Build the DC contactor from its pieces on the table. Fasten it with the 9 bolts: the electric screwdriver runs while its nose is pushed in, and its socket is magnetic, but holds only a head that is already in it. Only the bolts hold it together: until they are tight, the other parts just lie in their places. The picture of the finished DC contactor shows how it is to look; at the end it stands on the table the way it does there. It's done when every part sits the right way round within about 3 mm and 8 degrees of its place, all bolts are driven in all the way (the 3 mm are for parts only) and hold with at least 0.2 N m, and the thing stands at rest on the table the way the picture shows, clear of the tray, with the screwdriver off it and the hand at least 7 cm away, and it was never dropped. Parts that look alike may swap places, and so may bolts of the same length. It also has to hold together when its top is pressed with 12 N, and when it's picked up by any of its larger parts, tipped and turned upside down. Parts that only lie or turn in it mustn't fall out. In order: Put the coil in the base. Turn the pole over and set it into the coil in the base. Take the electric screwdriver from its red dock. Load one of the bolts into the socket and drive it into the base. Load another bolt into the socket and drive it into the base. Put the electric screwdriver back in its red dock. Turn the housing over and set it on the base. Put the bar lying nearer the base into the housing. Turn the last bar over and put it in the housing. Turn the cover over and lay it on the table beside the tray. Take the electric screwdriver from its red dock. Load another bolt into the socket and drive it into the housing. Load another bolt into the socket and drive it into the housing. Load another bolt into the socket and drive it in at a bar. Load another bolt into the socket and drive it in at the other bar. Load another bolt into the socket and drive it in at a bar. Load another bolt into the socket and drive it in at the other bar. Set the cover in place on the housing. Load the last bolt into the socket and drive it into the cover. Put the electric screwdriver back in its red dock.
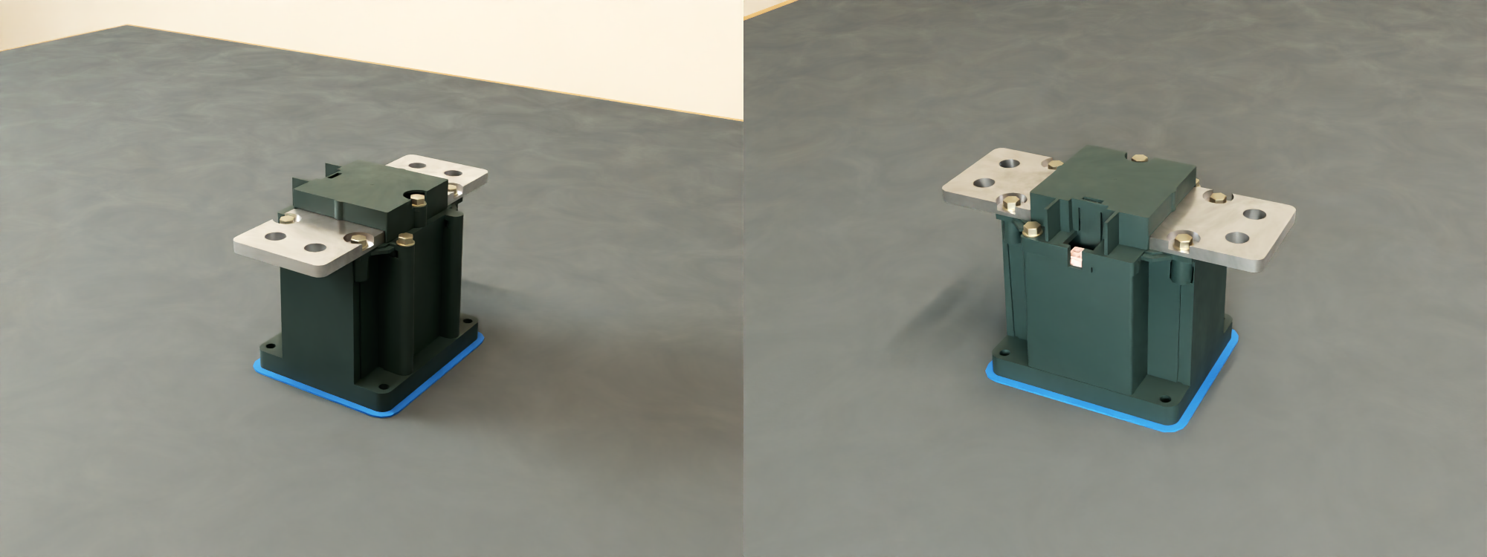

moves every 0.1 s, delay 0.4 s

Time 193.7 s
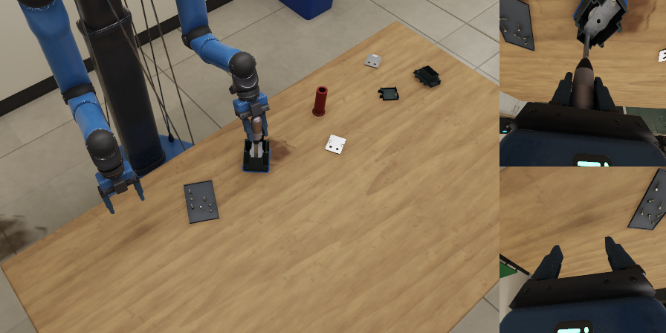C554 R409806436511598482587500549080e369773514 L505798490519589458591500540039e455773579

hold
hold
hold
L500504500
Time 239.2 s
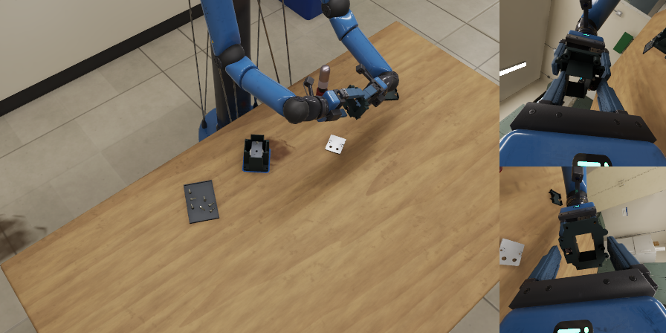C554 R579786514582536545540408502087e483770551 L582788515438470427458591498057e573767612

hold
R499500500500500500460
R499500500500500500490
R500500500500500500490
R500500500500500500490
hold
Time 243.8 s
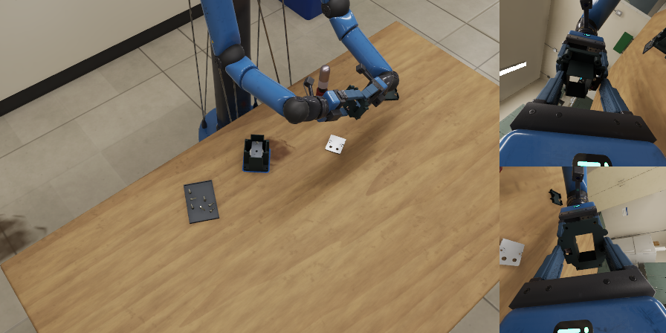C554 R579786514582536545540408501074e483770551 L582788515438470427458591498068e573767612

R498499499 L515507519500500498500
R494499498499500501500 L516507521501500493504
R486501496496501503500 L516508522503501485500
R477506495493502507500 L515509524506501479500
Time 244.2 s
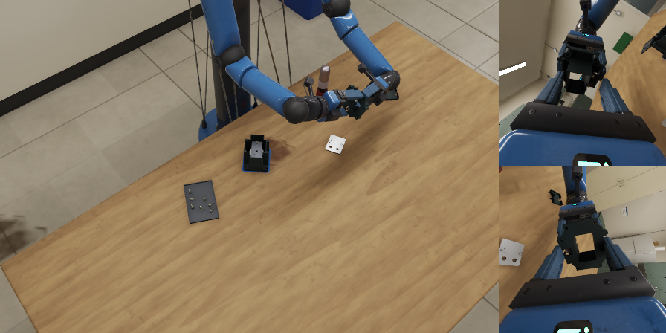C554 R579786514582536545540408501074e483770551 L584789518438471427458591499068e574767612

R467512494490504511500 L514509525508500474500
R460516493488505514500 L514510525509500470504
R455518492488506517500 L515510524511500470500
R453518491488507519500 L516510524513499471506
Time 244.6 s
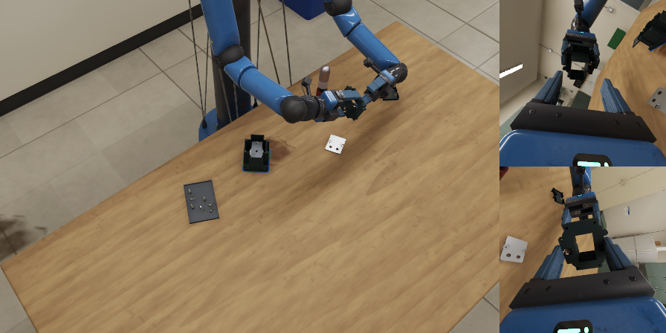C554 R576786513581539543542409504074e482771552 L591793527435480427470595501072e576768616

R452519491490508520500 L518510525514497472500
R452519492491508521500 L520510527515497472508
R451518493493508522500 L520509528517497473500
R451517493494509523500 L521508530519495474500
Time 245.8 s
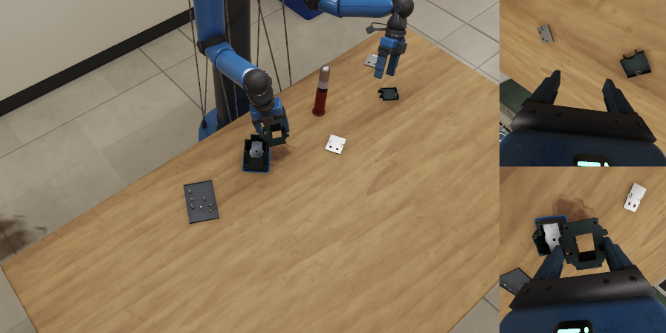C554 R516809503522598501598478503074e468773571 L617805565490589456567539563080e558773633

hold
L500501501501500500500
hold
hold
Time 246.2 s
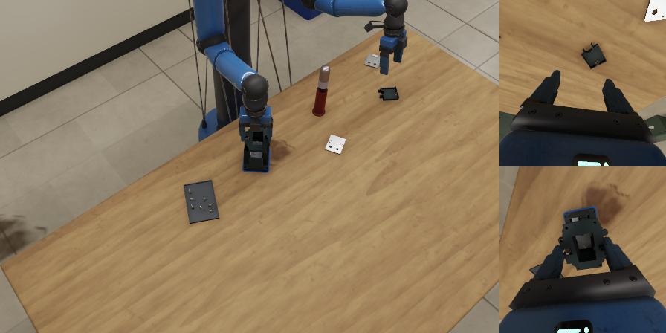C554 R503814502502600500600498494074e468773572 L624807576513598483566504575080e557773634

hold
hold
hold
hold
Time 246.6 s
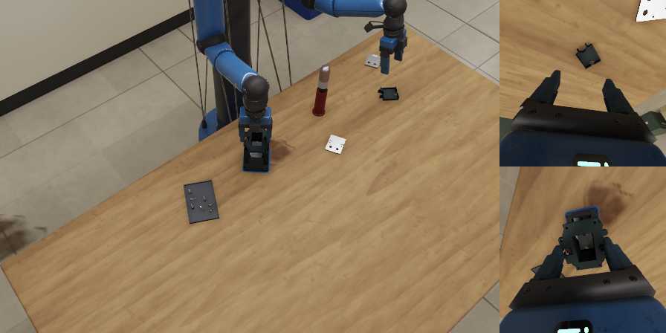C554 R503815502500600500600500494074e468773572 L625807578515598486566501575080e556773634

hold
hold
R500500500
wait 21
R499501501
R499502501500501500500
R500504501
R500505500
R500505500
R500504500
R501504500
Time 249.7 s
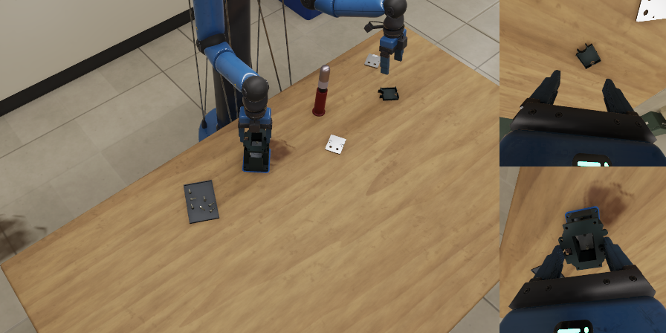C554 R503816502500600500600500493074e467773572 L625807578515598486566501575080e556773634

R501504500
R500504501
R500503501
R500502501
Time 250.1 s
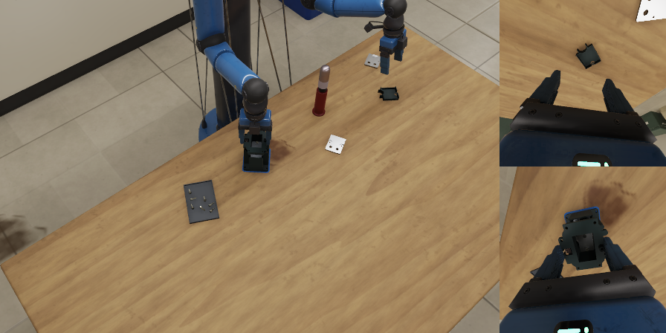C554 R503818502500600500600500493074e467773572 L625807578515598486566501575080e556773634

R500501500
R500501500
R500502500
R500502500
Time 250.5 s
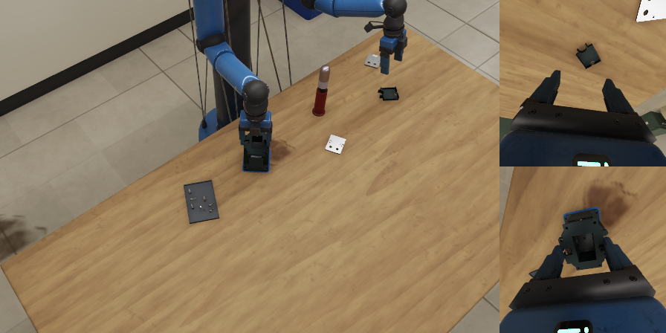C554 R503820502500600500600500493074e467773573 L625807578515598486566501575080e556773634

R500502500
R500502500
R500503500
R500503500
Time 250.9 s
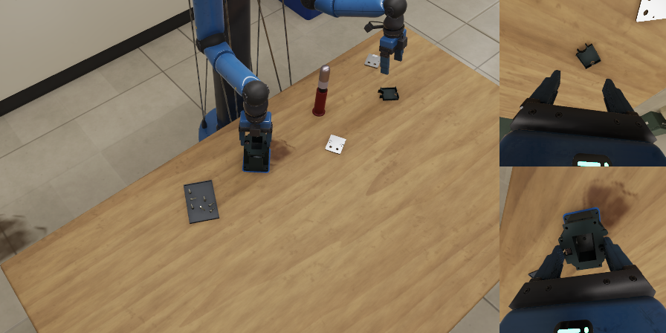C554 R503821502500600500600500493074e467773573 L625807578515598486566501575080e556773634

R500502500
R500502501
R500502501
R500502500
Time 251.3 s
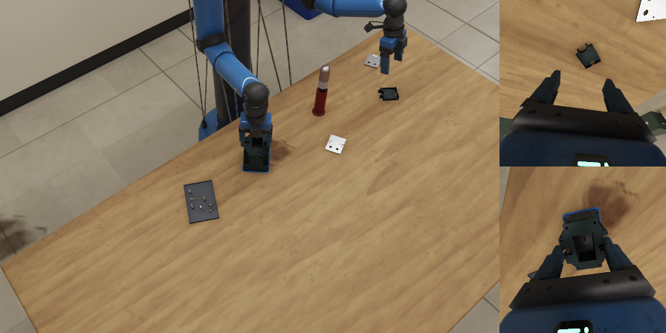C554 R503822502500600500600500493074e467773573 L625807578515598486566501575080e556773634

hold
hold
hold
hold
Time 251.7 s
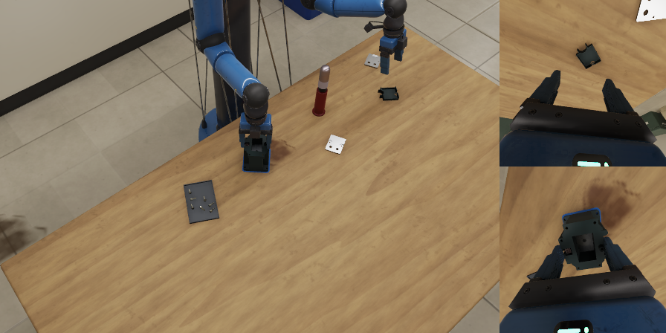C554 R503823502500600500600500493074e467773573 L625807578515598486566501575080e556773634

hold
hold
R500501500500500500514
R500501500500500500510
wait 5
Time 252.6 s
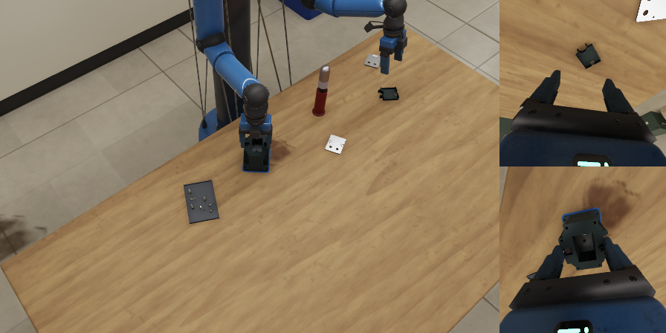C554 R503823502500600500600500493075e467773573 L625807578515598486566501575080e556773634

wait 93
R500498500
R500494500500500500497
R500488500
R501481501499500499490
R507476502498500498496
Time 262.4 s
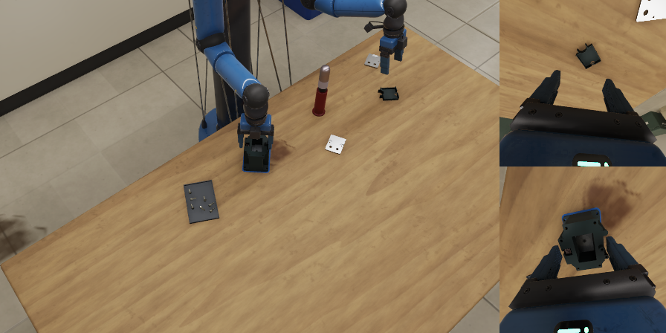C554 R503823502500600500600500493084e467773573 L625807578515598486566501575080e556773634

R516475502496500497500
R528479503495501496500
R538486505495502495500
R546494507496503494500
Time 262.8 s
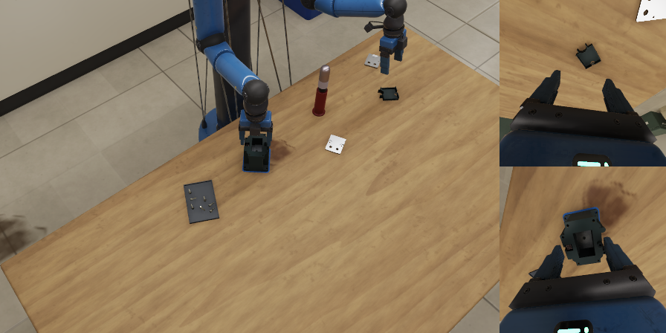C554 R503818502501600499600499493074e467773573 L625807578515598486566501575080e556773634

R549500509497503494493
R550505510499504495500
R550508509501505495491
R548510509503506496500
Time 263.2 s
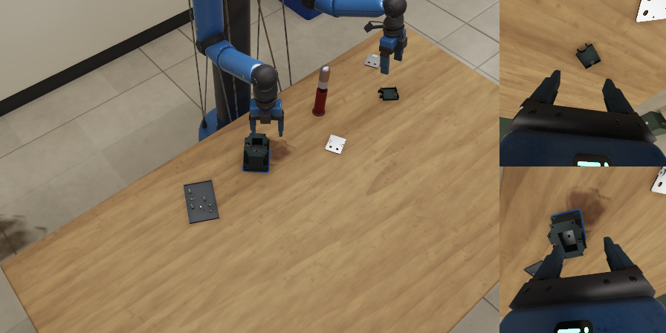C554 R515809504507599492599493492078e467773571 L625807578515598486566501575080e556773634

R547512509503507497500
R547515510503507498500
R546517510504508499500
R543520510506508501500
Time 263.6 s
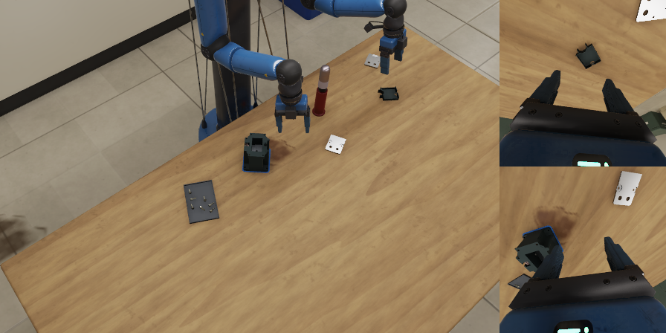C554 R537811508513598489598485486078e472773566 L625807578515598486566501575080e556773634

R540524509506508504500
R533528508506507506500
R525530506506506507500
R514529504505504506500
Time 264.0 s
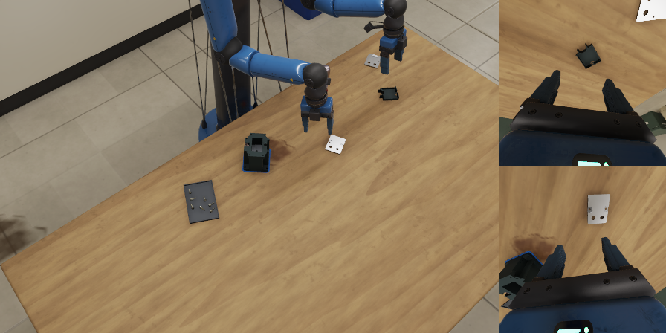C554 R558817513514599492595484474069e483771559 L625807578515598486566501575080e556773634

R506525503503502503500
R501517502501501501500
R500509500
R500504500
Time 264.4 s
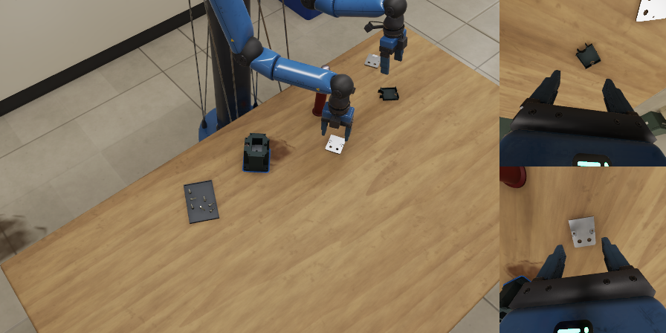C554 R573830516505600501593496463069e499766553 L625807578515598486566501575080e556773634

hold
R499500500
hold
hold
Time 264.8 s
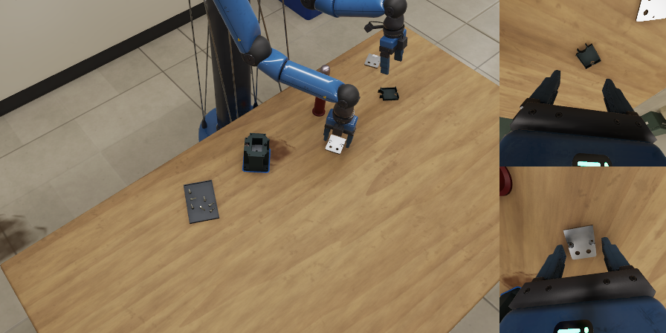C554 R574838517502600503592500461069e504764551 L625807578515598486566501575080e556773634

hold
R500500500
hold
hold
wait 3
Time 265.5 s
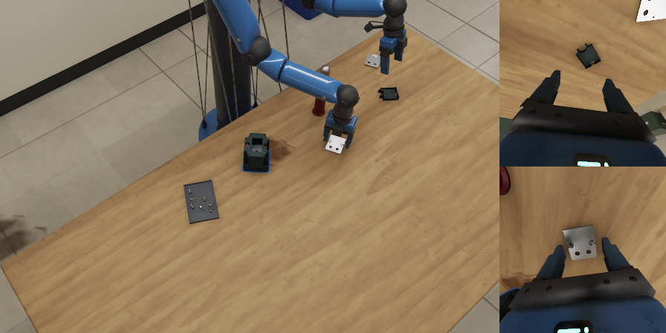C554 R574838517502600503592500461069e504764551 L625807578515598486566501575080e556773634

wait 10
R499501500
R499503501
R498506501
R499507501
R499507500
R500505500
R500504500
hold
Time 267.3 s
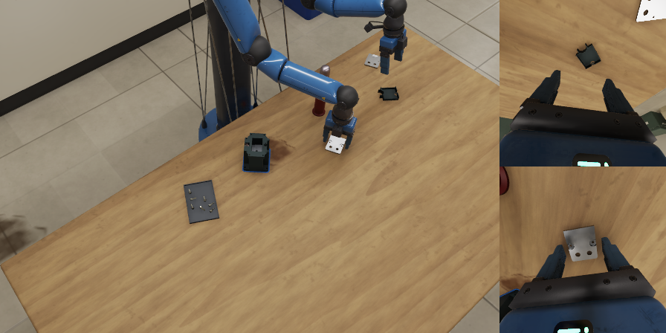C554 R574840517502600503592500461069e504764551 L625807578515598486566501575080e556773634

hold
R500500500500500500460
R499500501500500500460
R500500500500500500460
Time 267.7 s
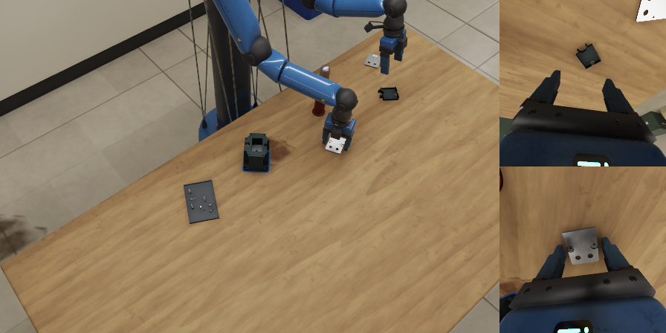C554 R574842517502600503592500461069e504764550 L625807578515598486566501575080e556773634

R500500500500500500460
R500500500500500500490
R500500500500500500490
R500500500500500500490
hold
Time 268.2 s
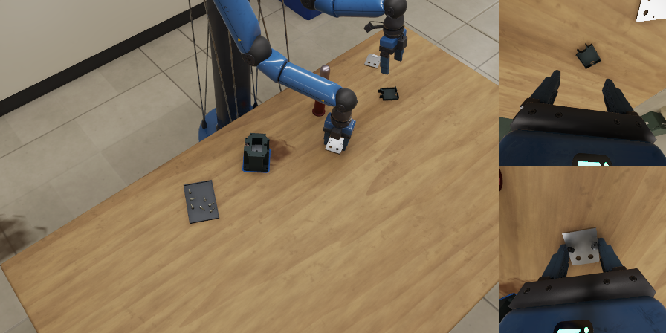C554 R574842517502600503592500461054e504764551 L625807578515598486566501575080e556773634

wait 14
R500499500
R500497500
R500490501
R499483501
R496476498499499499500
R490472495498498497500
R480472492497496496500
